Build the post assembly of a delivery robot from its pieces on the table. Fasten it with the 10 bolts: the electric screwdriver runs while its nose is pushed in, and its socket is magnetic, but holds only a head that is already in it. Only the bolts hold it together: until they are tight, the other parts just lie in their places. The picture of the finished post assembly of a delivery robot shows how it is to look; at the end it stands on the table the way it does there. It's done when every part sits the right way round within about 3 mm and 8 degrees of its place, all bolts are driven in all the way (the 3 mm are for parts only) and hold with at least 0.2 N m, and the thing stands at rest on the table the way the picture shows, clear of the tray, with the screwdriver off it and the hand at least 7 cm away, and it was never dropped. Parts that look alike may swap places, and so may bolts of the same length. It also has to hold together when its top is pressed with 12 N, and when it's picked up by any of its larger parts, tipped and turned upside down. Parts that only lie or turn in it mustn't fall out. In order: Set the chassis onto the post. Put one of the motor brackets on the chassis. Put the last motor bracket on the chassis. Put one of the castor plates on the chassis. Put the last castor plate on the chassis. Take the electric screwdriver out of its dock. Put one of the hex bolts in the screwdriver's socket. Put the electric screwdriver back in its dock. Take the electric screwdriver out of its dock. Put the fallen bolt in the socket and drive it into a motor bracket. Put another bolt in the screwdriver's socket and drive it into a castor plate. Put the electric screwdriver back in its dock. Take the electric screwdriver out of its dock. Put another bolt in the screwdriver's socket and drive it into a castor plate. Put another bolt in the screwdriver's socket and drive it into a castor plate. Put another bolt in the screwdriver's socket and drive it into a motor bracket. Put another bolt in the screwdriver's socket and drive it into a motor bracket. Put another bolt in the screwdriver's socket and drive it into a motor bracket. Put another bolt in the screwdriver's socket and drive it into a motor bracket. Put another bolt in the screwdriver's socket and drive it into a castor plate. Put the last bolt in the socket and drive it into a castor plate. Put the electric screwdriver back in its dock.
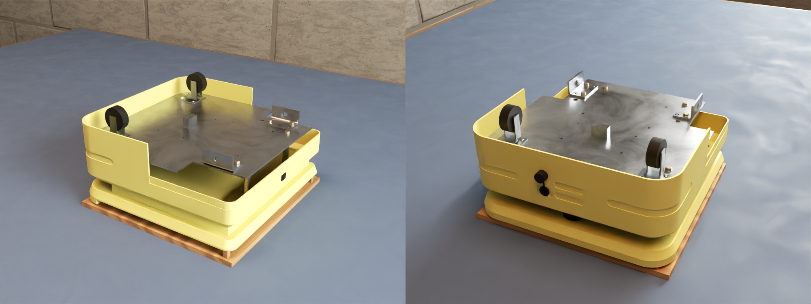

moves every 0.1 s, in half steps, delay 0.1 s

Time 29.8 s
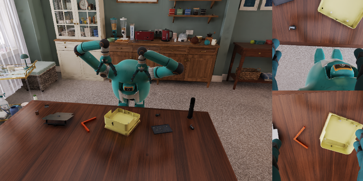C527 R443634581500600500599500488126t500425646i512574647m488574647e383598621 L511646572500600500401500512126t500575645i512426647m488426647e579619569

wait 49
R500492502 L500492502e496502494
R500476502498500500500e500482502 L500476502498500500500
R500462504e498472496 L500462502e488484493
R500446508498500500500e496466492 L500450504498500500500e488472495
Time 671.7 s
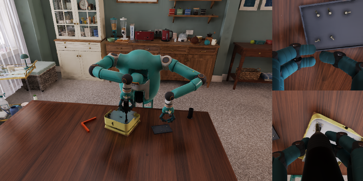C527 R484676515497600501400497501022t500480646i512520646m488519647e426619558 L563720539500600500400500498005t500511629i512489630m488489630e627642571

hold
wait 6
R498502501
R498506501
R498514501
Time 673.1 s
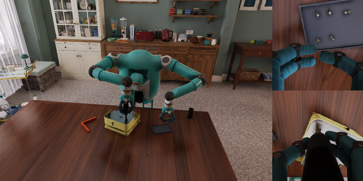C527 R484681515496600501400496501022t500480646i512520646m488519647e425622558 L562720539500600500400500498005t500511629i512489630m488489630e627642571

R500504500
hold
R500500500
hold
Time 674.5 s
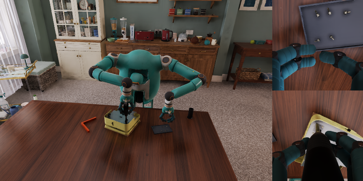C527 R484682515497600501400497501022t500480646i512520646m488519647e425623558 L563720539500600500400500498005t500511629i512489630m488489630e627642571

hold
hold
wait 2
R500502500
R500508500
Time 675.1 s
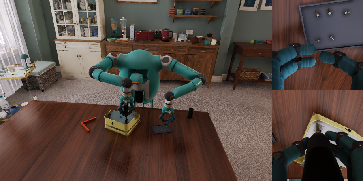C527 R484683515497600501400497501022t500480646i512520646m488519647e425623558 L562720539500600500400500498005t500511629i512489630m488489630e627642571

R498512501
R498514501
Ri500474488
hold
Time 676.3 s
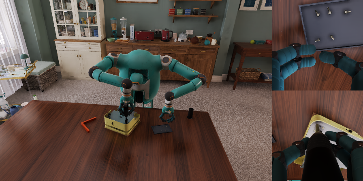C527 R484684515497600501400497501022t500480646i512520646m488519647e425624558 L563720539500600501400500498005t500511629i512489630m488489630e627642571

hold
hold
hold
hold
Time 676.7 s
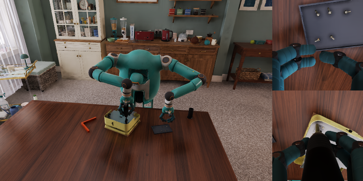C527 R484684515497600501400497501022t500480646i512520646m488518647e425624558 L563720539500600500400500498005t500511629i512489630m488489630e627642571

hold
R498512501
hold
R496510502
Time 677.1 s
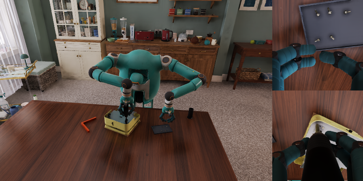C527 R484684515497600501400497501022t500480646i512520646m488518647e425624558 L563720539500600500400500498005t500511629i512489630m488489630e627642571

hold
hold
hold
hold
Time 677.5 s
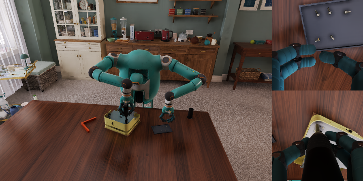C527 R484684515497600501400497501022t500480646i512520646m488518647e425624558 L563720539500600500400500498005t500511629i512489630m488489630e627642571

R498512501
hold
hold
hold
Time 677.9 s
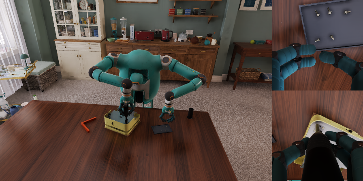C527 R484684515497600501400497501022t500480646i512520646m488518647e425624558 L563720539500600500400500498005t500511629i512489630m488489630e627642571

hold
R496510502
hold
hold
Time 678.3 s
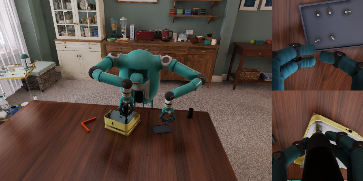C527 R484684515497600501400497501022t500480646i512520646m488518647e425624558 L563720539500600500400500498005t500511629i512489630m488489630e627642571

R498512501
hold
hold
hold
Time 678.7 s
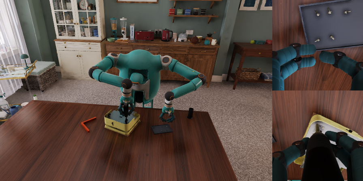C527 R484684515497600501400497501022t500480646i512520646m488518647e425624558 L563720539500600500400500498005t500511629i512489630m488489630e627642571

hold
hold
hold
hold
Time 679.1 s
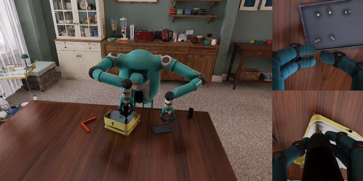C527 R484684515497600501400497501022t500480646i512520646m488518647e425624558 L563720539500600500400500498005t500511629i512489630m488489630e627642571

hold
hold
hold
R496510502
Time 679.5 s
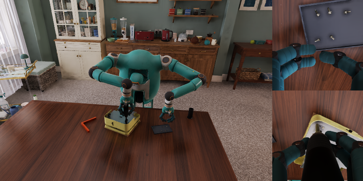C527 R484684515497600501400497501022t500480646i512520646m488518647e425624558 L563720539500600500400500498005t500511629i512489630m488489630e627642571

hold
R498512501
hold
hold
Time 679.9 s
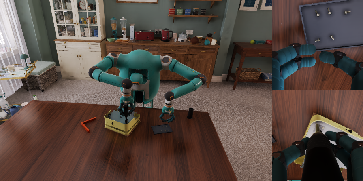C527 R484684515497600501400497501022t500480646i512520646m488518647e425624558 L563720539500600500400500498005t500511629i512489630m488489630e627642571

hold
hold
hold
hold
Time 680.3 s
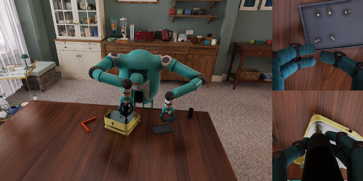C527 R484684515497600501400497501022t500480646i512520646m488518647e425624558 L563720539500600500400500498005t500511629i512489630m488489630e627642571

hold
hold
hold
hold
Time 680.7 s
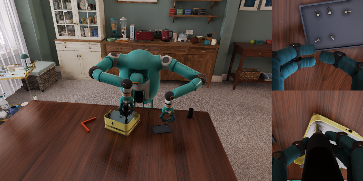C527 R484684515497600501400497501022t500480646i512520646m488518647e425624558 L563720539500600500400500498005t500511629i512489630m488489630e627642571

hold
R498510501
R498508501
R497504499
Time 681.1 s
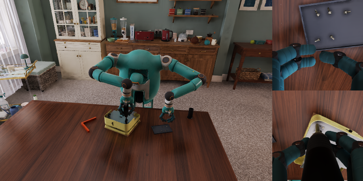C527 R484684515497600501400497501022t500480646i512520646m488518647e425624558 L563720539500600500400500498005t500511629i512489630m488489630e627642571

R497502499
R499500498
R499500498
R497500499
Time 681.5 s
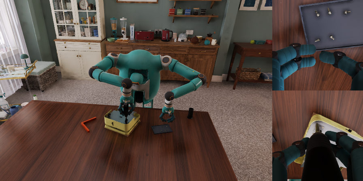C527 R484683515497600501400497501022t500480646i512520646m488518647e425624558 L563720539500600500400500498005t500511629i512489630m488489630e627642571

R497500499500500500500
hold
R500500500
hold
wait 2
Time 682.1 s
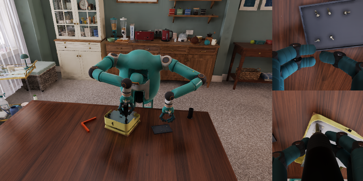C527 R483683515497600502400497501022t500480646i512520646m488518647e425623558 L563720539500600500400500498005t500511629i512489630m488489630e627642571

hold
hold
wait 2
R500502500
R500506500
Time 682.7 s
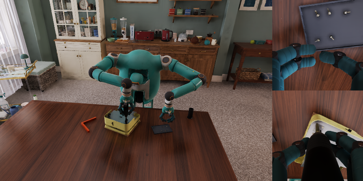C527 R483683515497600502400497501022t500480646i512520646m488518647e425623558 L563720539500600500400500498005t500511629i512489630m488489630e627642571

R500508500
R498510501
R498510501
R498510501
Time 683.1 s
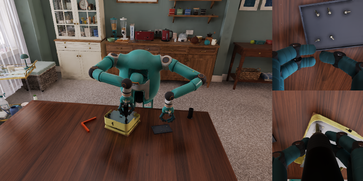C527 R484684515497600501400497501022t500480646i512520646m488518647e425624558 L563720539500600500400500498005t500511629i512489630m488489630e627642571

R498510501
R498510501
Rt500531483
R498510501
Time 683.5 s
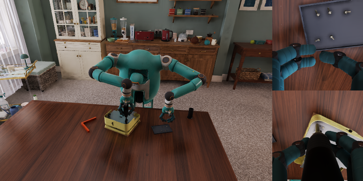C527 R484684515497600501400497501022t500480646i512520646m488518647e425624558 L563720539500600500400500498005t500511629i512489630m488489630e627642571

hold
R496510502
hold
hold
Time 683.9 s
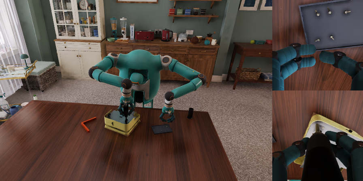C527 R483684515497600501400497501022t500480646i512520646m488518647e425624558 L563720539500600500400500498005t500511629i512489630m488489630e627642571

R498510501
hold
R498512501
hold
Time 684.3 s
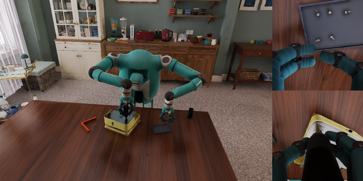C527 R484684515497600501400497501022t500480646i512520646m488518647e425624558 L563720539500600500400500498005t500511629i512489630m488489630e627642571

R496510502
hold
hold
hold
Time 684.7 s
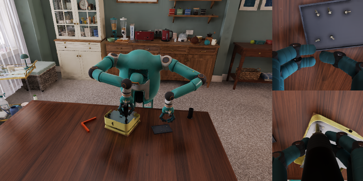C527 R483684515497600501400497501022t500480646i512520646m488518647e424624558 L563720539500600500400500498005t500511629i512489630m488489630e627642571

hold
hold
hold
R498512501
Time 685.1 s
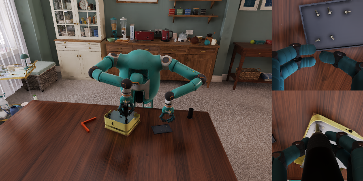C527 R483684515497600501400497501022t500480646i512520646m488518647e424624558 L563720539500600500400500498005t500511629i512489630m488489630e627642571

hold
hold
R498510501
hold
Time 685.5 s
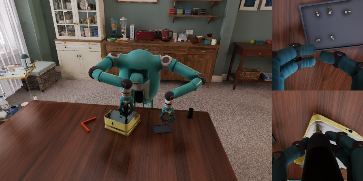C527 R484684515497600501400497501022t500480646i512520646m488518647e425624558 L563720539500600500400500498005t500511629i512489630m488489630e627642571

hold
hold
hold
hold
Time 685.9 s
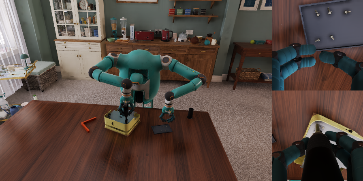C527 R484684515497600501400497501022t500480646i512520646m488518647e425624558 L563720539500600500400500498005t500511629i512489630m488489630e627642571

hold
R496512502
hold
hold
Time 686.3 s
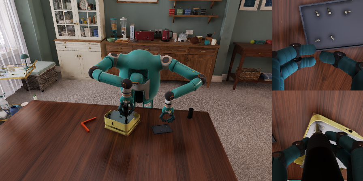C527 R484684515497600501400497501022t500480646i512520646m488518647e425624558 L563720539500600500400500498005t500511629i512489630m488489630e627642571

hold
hold
hold
hold
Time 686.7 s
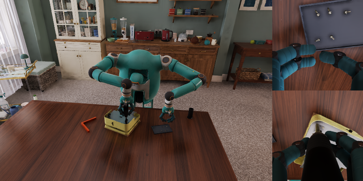C527 R484684515497600501400497501022t500480646i512520646m488518647e424624558 L563720539500600500400500498005t500511629i512489630m488489630e627642571

hold
R498510501
hold
hold
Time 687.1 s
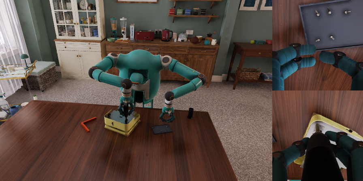C527 R484684515497600501400497501022t500480646i512520646m488518647e425624558 L563720539500600500400500498005t500511629i512489630m488489630e627642571

hold
hold
R498512501
hold
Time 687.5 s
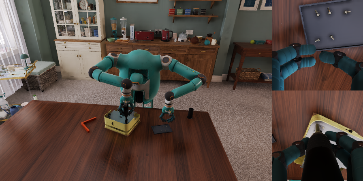C527 R484684515497600501400497501022t500480646i512520646m488518647e425624558 L563720539500600500400500498005t500511629i512489630m488489630e627642571

hold
hold
hold
hold
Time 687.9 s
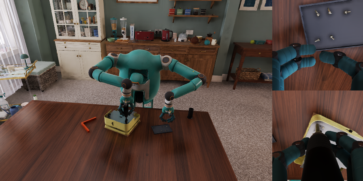C527 R484684515497600501400497501022t500480646i512520646m488518647e425624558 L563720539500600500400500498005t500511629i512489630m488489630e627642571

hold
hold
hold
hold
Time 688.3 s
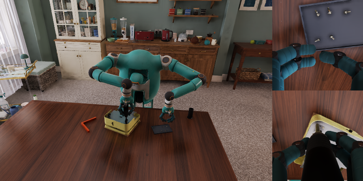C527 R484684515497600501400497501021t500480646i512520646m488518647e425624558 L563720539500600500400500498005t500511629i512489630m488489630e627642571

Re500516500
R496510502
hold
R497506499
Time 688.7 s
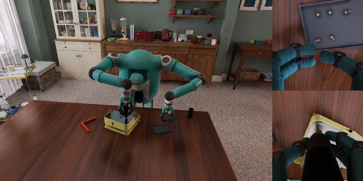C527 R484684515497600501400497501022t500480646i512520646m488518647e425625558 L563720539500600500400500498005t500511629i512489630m488489630e627642571

R499504498
R499502498
R499500498
R499500498
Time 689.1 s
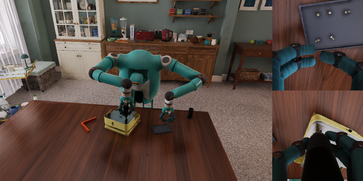C527 R484684515497600502400497501022t500480646i512520646m488518647e425625558 L563720539500600500400500498005t500511629i512489630m488489630e627642571

hold
hold
hold
hold
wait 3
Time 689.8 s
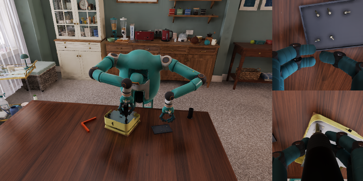C527 R484683515497600502400497501022t500480646i512520646m488518647e425625558 L563720539500600500400500498005t500511629i512489630m488489630e627642571

hold
hold
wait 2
R499506498
R499508498
